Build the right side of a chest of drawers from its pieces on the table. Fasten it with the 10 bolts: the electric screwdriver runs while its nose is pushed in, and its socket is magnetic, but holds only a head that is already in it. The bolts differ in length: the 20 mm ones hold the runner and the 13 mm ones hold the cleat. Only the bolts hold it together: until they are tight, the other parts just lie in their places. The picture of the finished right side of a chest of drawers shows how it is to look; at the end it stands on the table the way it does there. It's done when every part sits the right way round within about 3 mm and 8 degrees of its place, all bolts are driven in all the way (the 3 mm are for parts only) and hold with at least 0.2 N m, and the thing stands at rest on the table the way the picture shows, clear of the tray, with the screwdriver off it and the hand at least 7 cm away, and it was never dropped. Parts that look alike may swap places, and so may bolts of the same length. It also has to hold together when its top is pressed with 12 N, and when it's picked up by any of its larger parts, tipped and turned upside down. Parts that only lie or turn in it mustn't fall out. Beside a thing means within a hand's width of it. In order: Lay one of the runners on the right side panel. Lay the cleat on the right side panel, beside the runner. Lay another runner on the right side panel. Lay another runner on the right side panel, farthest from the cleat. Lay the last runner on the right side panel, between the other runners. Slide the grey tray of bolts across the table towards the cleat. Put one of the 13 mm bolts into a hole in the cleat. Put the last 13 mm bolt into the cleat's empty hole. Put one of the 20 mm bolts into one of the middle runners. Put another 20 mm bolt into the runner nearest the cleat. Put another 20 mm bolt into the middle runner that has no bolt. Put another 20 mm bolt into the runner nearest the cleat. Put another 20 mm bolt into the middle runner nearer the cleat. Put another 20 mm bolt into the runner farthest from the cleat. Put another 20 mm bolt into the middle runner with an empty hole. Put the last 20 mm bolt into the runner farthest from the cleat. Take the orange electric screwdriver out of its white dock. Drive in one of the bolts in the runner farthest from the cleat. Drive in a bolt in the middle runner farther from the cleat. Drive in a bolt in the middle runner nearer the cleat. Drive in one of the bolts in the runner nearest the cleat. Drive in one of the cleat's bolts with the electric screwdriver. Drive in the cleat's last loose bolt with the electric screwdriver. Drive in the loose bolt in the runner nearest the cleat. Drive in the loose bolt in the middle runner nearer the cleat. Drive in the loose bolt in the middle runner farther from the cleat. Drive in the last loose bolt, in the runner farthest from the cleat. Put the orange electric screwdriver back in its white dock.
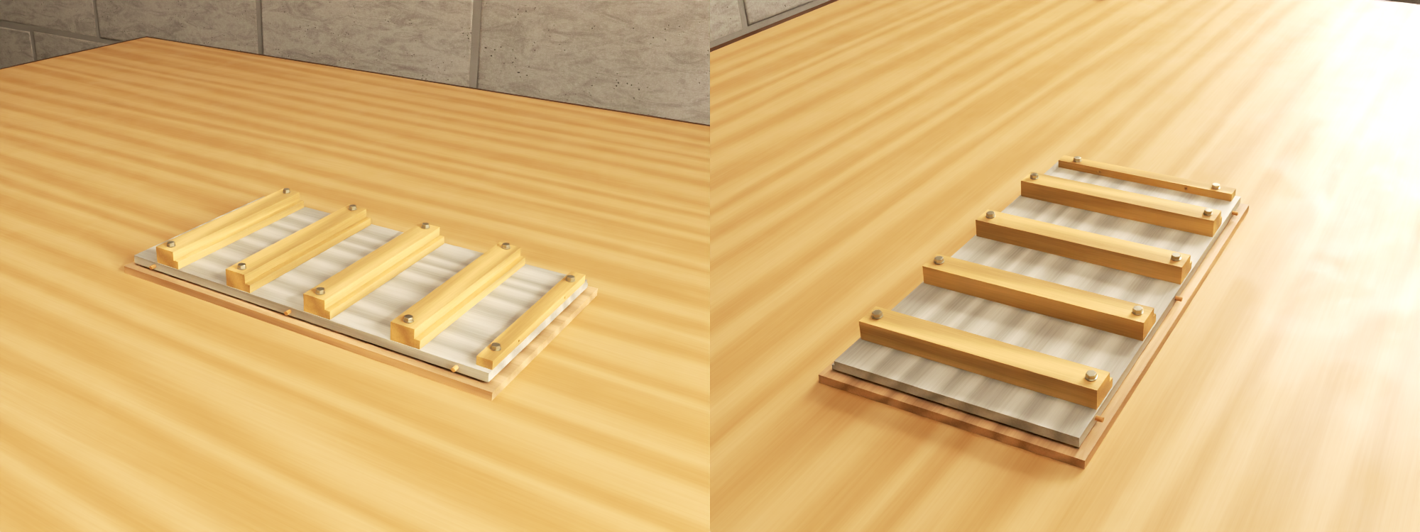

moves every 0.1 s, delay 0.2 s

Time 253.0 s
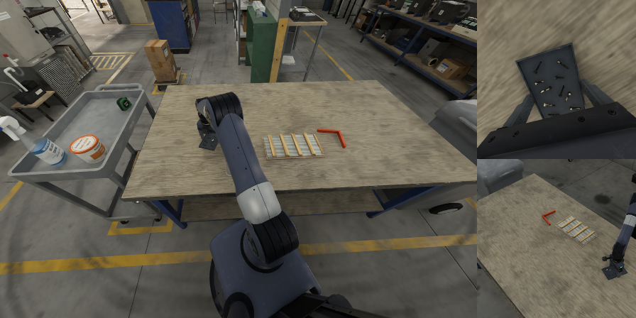C553 R456670416501600500596499472096e487571348

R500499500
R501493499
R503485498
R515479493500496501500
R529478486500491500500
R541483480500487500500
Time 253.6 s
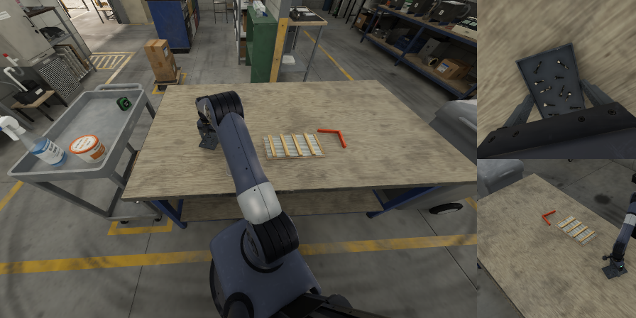C553 R458667415500600500596500472096e487569347

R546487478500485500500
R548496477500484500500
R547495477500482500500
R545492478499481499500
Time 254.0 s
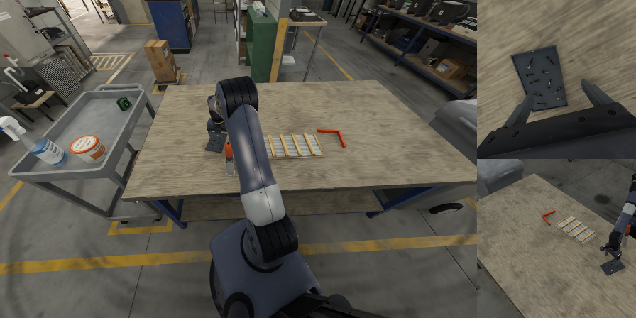C553 R475661407500600500600500493096e496556342

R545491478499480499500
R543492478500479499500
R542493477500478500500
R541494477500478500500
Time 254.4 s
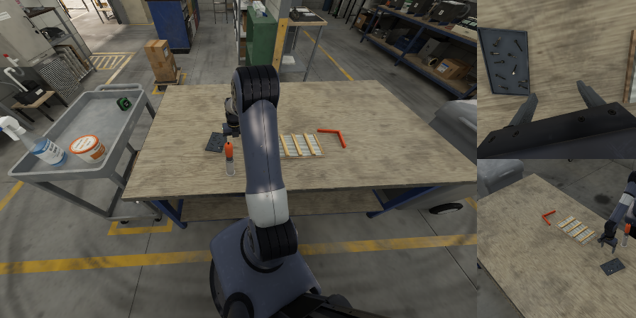C553 R494658398500600500598500521081e506547335

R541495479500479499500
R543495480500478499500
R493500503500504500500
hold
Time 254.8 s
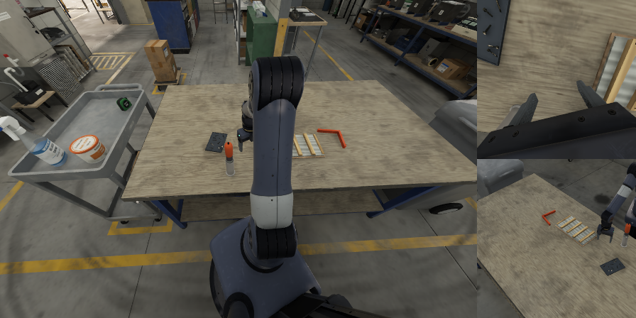C553 R512656389500600500585500552081e515540328

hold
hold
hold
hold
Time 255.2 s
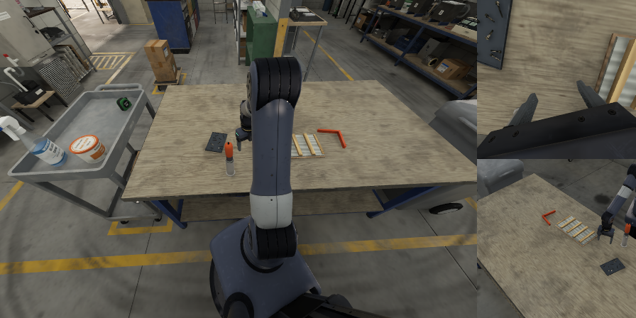C553 R508656390500600500589500546081e514540328

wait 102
R499500500500500500505
R493498502500502500500
R485496506500505500507
R474494513500509500500
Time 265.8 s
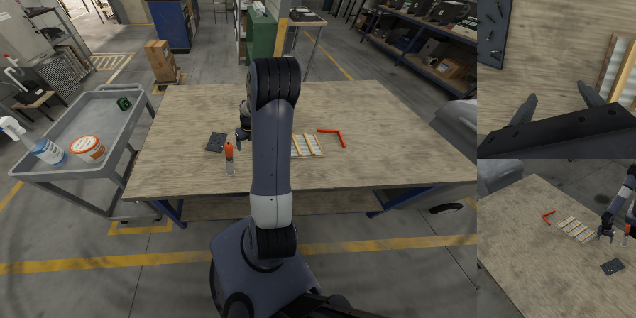C553 R508656391500600500589500545085e514540328

R464492520500514501506
R460492523500518501500
R461493523500520500507
R461495523500521500500
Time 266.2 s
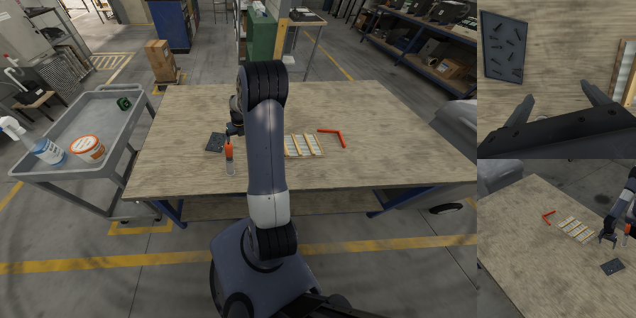C553 R495654397500600500596500530095e509543331

R461497523500521500506
R462500523500519500500
R463502521501516501500
R469502516501511501500
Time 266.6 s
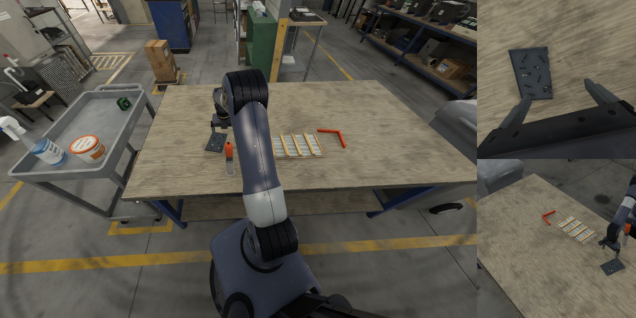C553 R478652408500600499600500499108e501550337

R477501511500507501500
R489500505500503500500
hold
R500499499
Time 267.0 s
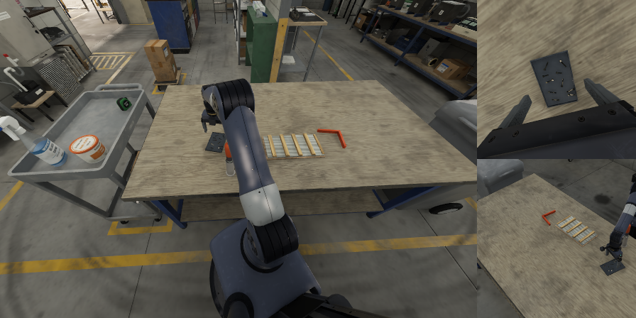C553 R466653414500600500599500484108e494558342

hold
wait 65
R500504498
R500513497500501500500
R500523495500502500500
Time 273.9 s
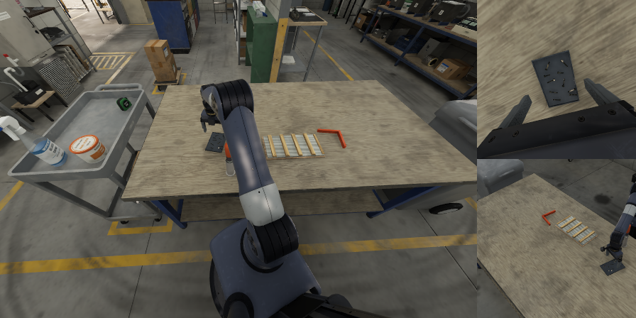C553 R466653414500600500599500484108e493559343

R500529494500502501500
R500527495
R501520498501501500500
R501514498
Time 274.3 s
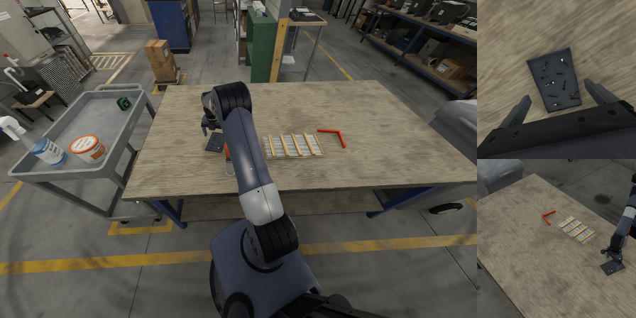C553 R465662413500600500598500482108e492561344

R501511498500500500500
R500507498
hold
R501500499
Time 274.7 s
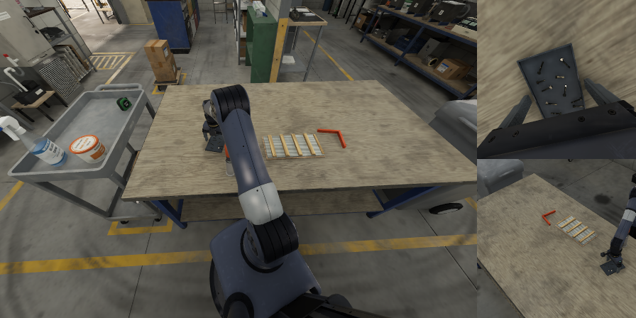C553 R465669412500600500598500481108e491564346

hold
R501499500
hold
hold
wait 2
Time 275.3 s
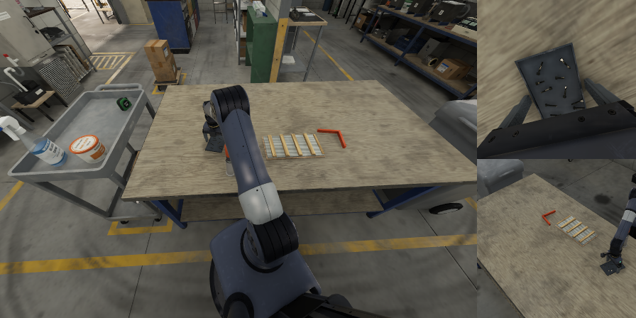C553 R465670412500600500598500481108e491564346

hold
R500499499500500500472
hold
hold
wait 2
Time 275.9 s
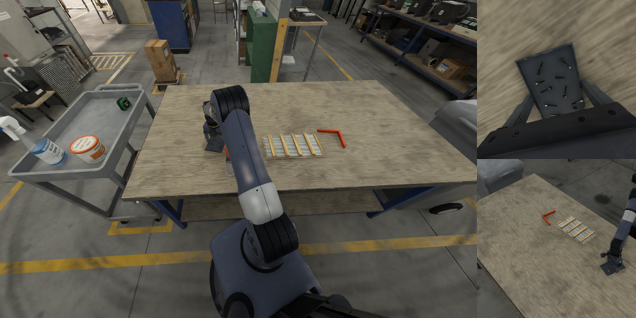C553 R465670412500600500598500481096e491564346

R501500500
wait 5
R506500498500499500500
R514500496500498500500
R523500494500496500500
R528500493500494500500
R528500493500493500500
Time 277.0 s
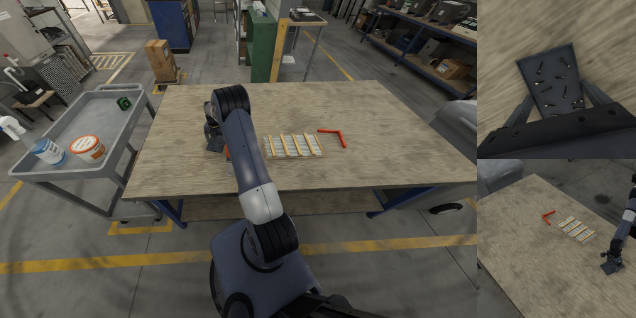C553 R467670411499600500598501482096e492563346

R528499493500493499500
R528499493500492500500
R528498492500492500500
R527498493500492500500
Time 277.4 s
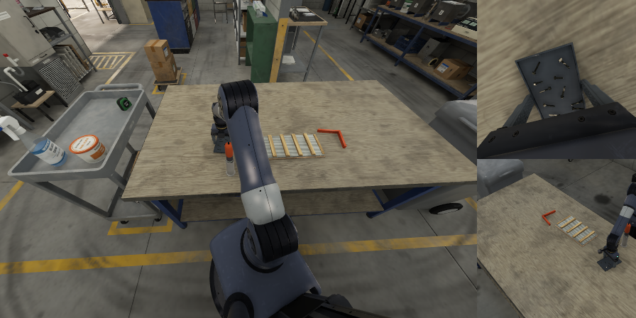C553 R477670409500600500600500491096e498559345

R528498493500492500500
R528498493500492500500
R527499493500493500500
R527499493500493500500
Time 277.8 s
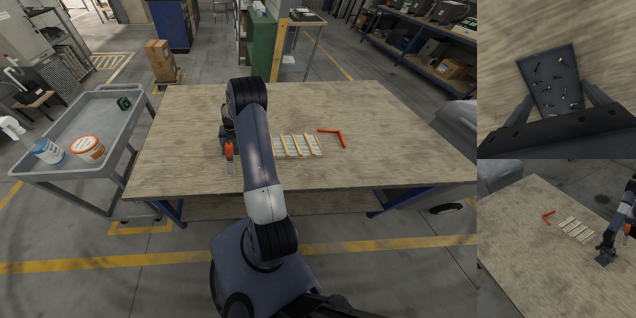C553 R488670406500600500600500504096e503556344

R527500493500493500500
R525501493500495500500
R523501493500496500500
R518501495
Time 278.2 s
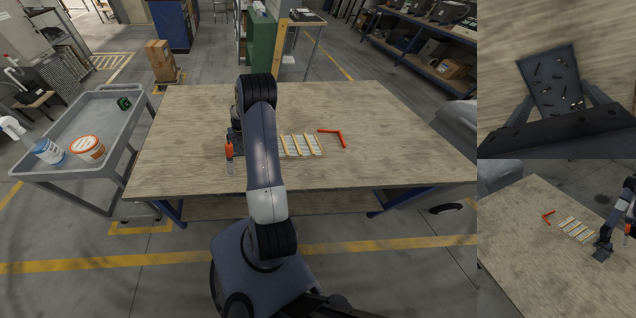C553 R498670403500600500599500515096e509554343

R512502497
hold
hold
hold
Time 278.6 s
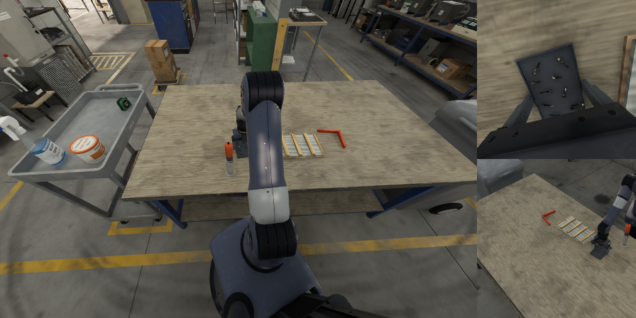C553 R504670402500600500598500518096e511552342

hold
hold
hold
hold
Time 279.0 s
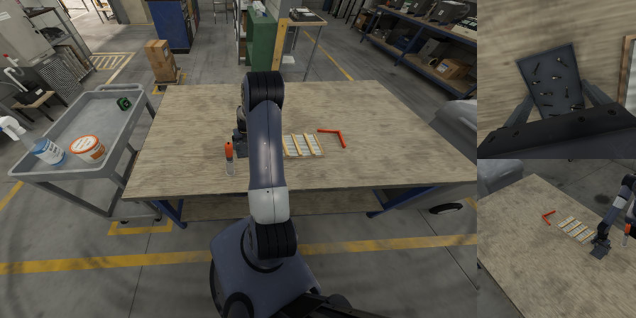C553 R505670402500600500598500518096e512552342

hold
hold
hold
hold
hold
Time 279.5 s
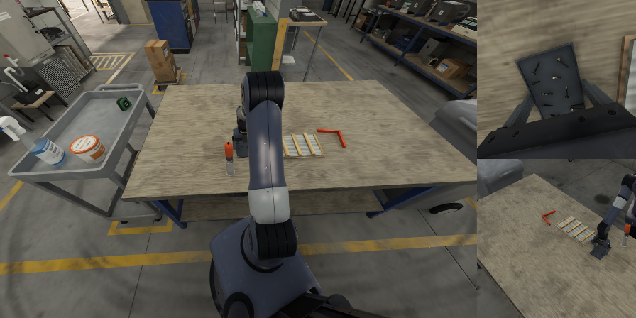C553 R505670402500600500598500518096e512552342

hold
hold
hold
hold
hold
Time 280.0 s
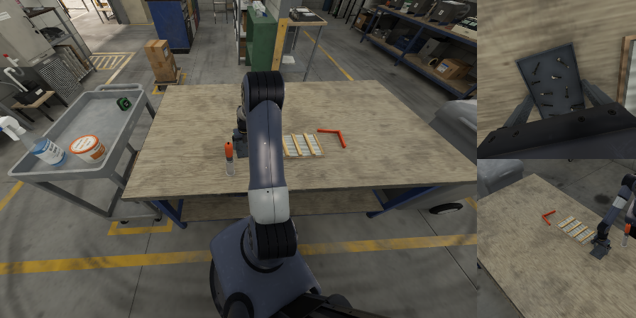C553 R505670402500600500598500518096e512552342

hold
hold
hold
hold
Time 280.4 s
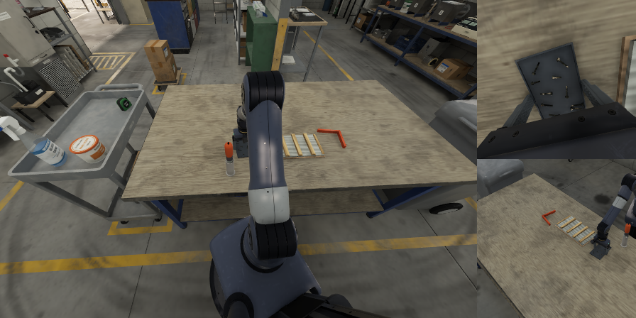C553 R505670402500600500598500518096e512552342

hold
hold
hold
hold
hold
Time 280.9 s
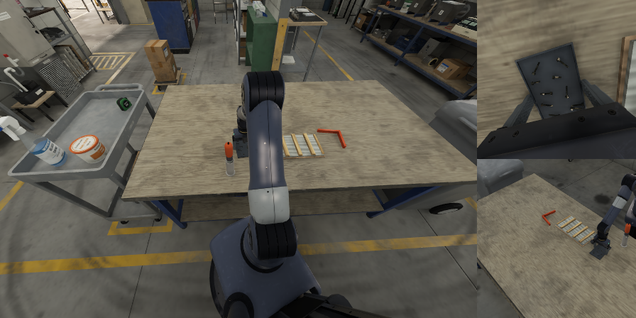C553 R505670402500600500598500518096e512552342

hold
hold
hold
hold
hold
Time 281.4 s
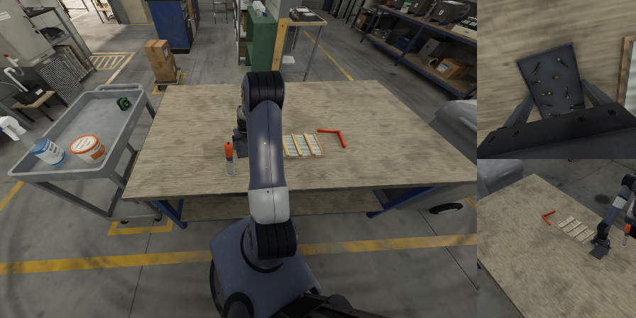C553 R505670402500600500598500518096e512552342

hold
hold
hold
hold
hold
